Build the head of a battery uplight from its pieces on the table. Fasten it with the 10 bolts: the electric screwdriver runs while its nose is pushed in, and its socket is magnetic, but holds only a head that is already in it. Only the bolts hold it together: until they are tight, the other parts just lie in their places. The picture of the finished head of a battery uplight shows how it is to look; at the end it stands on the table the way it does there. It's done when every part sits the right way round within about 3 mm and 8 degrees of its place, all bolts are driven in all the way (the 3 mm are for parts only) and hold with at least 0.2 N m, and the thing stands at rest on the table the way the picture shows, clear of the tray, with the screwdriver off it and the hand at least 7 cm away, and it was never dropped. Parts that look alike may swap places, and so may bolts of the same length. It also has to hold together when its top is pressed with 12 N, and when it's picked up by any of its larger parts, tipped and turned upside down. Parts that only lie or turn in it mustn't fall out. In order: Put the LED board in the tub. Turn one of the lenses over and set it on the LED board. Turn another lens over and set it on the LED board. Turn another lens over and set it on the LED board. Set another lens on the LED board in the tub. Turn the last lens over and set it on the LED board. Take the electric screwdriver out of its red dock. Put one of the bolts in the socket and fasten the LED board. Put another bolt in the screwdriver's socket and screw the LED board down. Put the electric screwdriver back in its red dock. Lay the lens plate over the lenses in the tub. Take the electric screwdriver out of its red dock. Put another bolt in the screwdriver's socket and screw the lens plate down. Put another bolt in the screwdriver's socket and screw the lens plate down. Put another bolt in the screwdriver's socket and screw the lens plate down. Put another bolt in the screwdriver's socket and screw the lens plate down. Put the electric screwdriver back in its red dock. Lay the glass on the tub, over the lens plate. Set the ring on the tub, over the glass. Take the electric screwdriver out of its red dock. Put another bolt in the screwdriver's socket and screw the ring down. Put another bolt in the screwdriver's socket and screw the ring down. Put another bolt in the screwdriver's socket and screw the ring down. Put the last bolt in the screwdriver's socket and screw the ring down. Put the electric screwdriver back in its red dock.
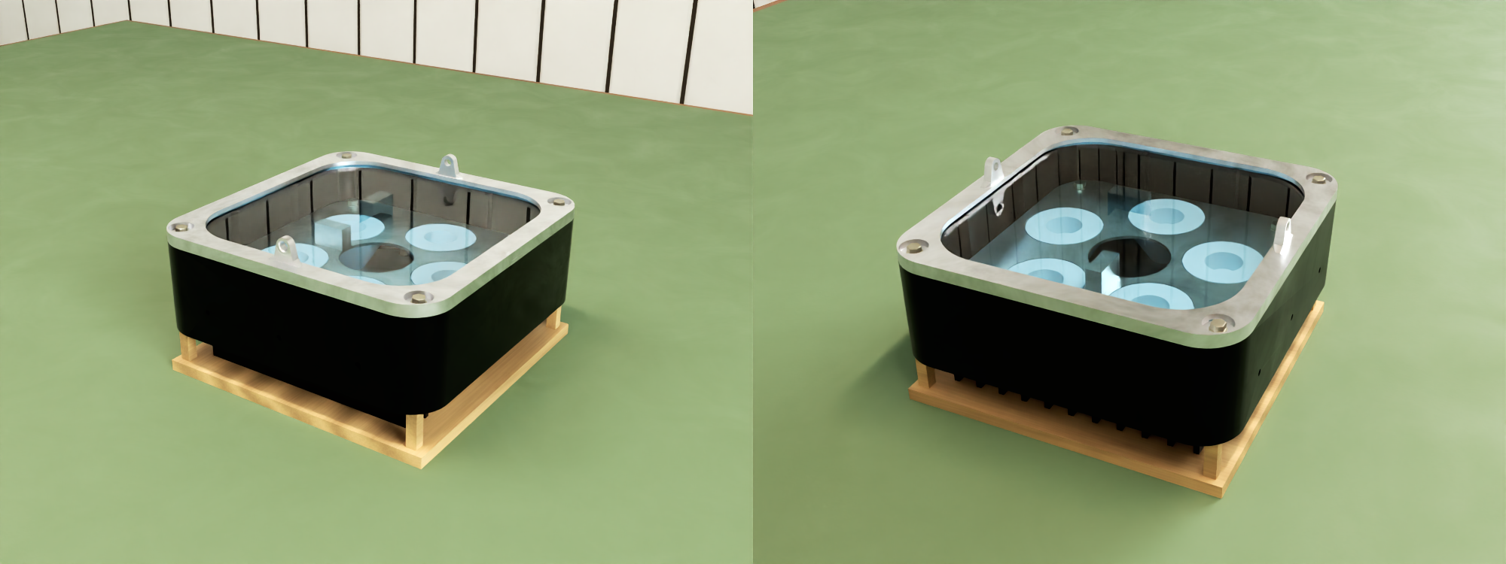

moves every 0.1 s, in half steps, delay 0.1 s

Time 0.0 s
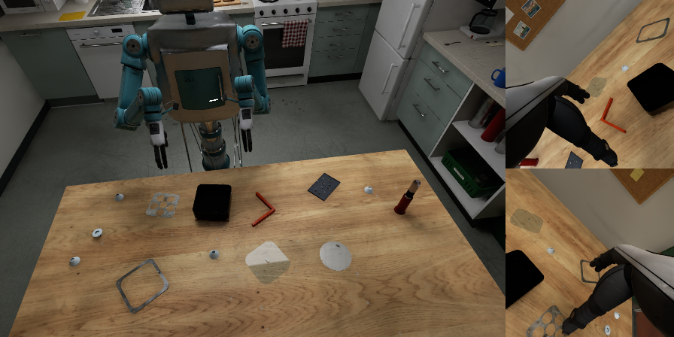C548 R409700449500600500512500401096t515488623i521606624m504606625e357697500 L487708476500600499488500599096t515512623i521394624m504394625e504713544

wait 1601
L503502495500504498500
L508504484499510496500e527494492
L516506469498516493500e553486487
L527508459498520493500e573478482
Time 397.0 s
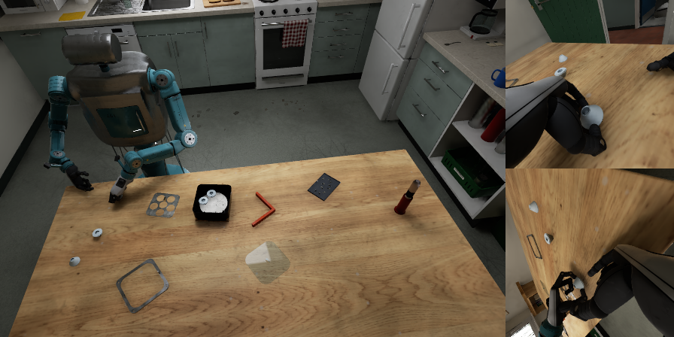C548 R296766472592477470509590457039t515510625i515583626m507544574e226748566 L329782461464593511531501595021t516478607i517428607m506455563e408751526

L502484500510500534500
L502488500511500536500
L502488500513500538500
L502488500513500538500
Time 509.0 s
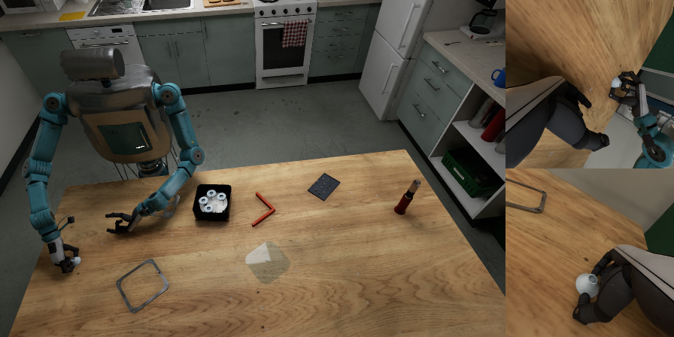C548 R308786380528596504512501401022t516522607i517572607m506545563e255735465 L340767414403478488516410540037t515489625i515417626m506457574e420752497

R498480500
R500474502499500498500
R498474508501500494500
R499476512502500486500
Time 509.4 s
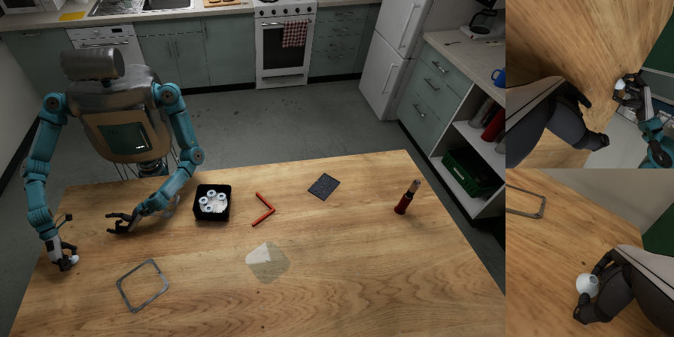C548 R308782381529596504512500401022t516522607i517572607m506545563e254734465 L340767414403478488516410540037t515489625i515417626m506457574e420752497

R497480518504500478500
R494484523504500470500
R495486528505500464500
R494488531506498460500
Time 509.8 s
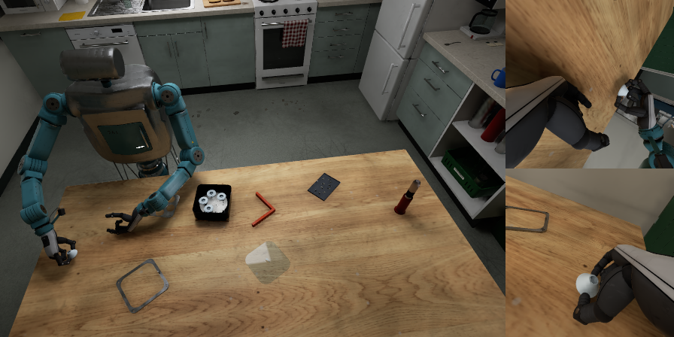C548 R308778385546589506512500401022t516522607i517572607m506545563e248735469 L340767414403478488516410540037t515489625i515417626m506457574e420752497

R494490531506498460500
R496492532504500460500
R496492532504500460500
R496492532506500460500 L494500499
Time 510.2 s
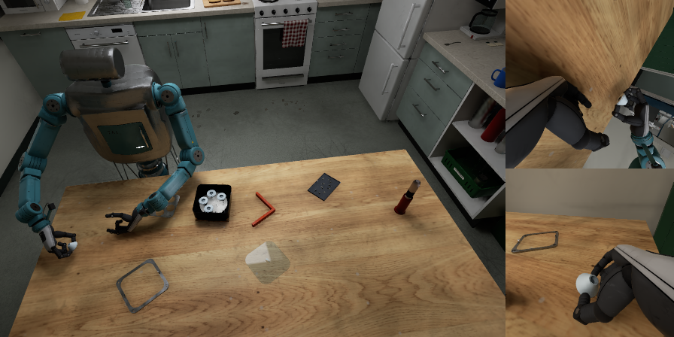C548 R308775392570571509513500401022t516522607i517572607m506545563e242738477 L340767414403478488516410540037t515489625i515417626m506457574e420752497

R496492532506500462500 L484502498
R496492532506500462500 L466504495
R496492532506500462500 L450506493
R498496532506500462500 L444506494
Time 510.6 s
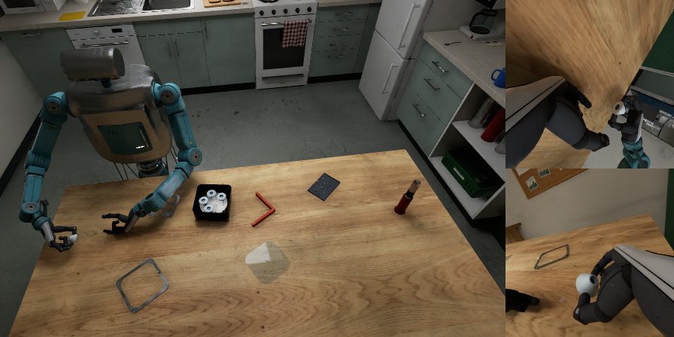C548 R308772399587548511513500401022t516522607i517572607m506545563e241743485 L334767413403478488516410540037t515489625i515417626m506457574e417752496

R498496531506500462500 L446506494
R500494531506500462500 L454504492
R500494531506500462500 L461504492
R499496527504500468500 L467502493
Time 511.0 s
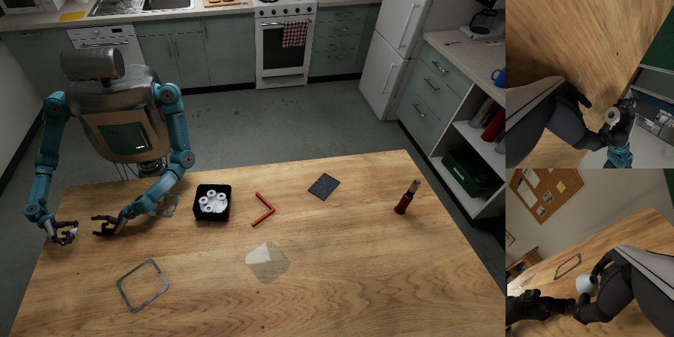C548 R308769406597522512512500401022t516522607i517572607m506545563e245750493 L323769412403478488516410540037t515489625i515417625m506457574e409752493

R499496520502500476500 L470502496
R499498512502498484500 L478502496
R500500506502498490500 L484502498
hold
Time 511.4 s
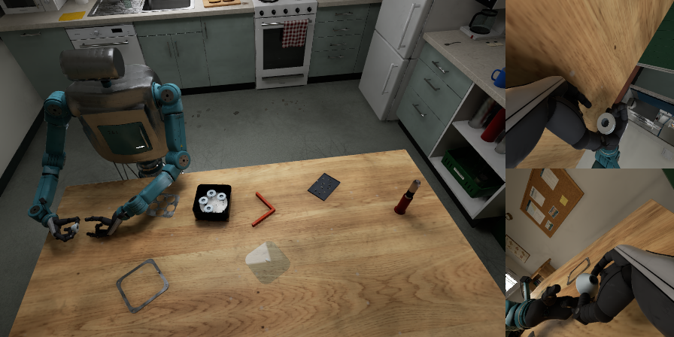C548 R308768410599505513513499401022t516522607i517572607m506545563e249753497 L318769411403478488516410540037t515489625i515417625m506457574e404751491

hold
hold
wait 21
L498500500
L494498499
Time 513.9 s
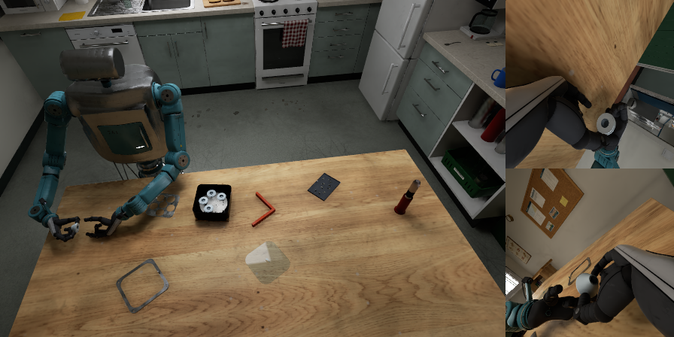C548 R308768410599504513513500401022t516522607i517572607m506545563e250754497 L317769411403478488516410540037t515489625i515417625m506457574e403751491

L488496497500500498500
L480496497501500494500
L474496495500500494500
L474494495499500496500
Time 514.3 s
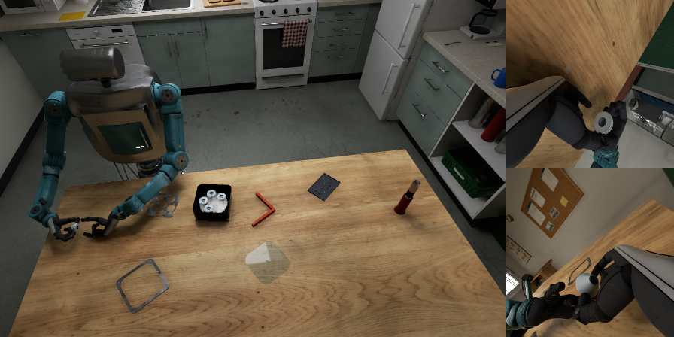C548 R308768410599504513513500401022t516522607i517572607m506545563e250754497 L314768410403480488514409540037t515489625i515417625m506457574e401751489

L476494496
L478496496500500498500e493490488
L482496497
L488498499e501492488
